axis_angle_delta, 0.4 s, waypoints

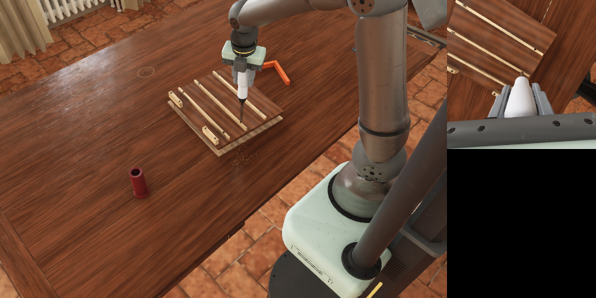R 478 1 231, 6 -10 -99, -87 -50 0, 34. Base. Camera -118 625 963, 47 -43 -77, -68 -74 0

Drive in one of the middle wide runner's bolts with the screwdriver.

position: -0.1 0.0 -0.2; rotation: -0.97 0.14 0.21 0.2; gripper: 2.4
base: 0.0 0.0 0.0
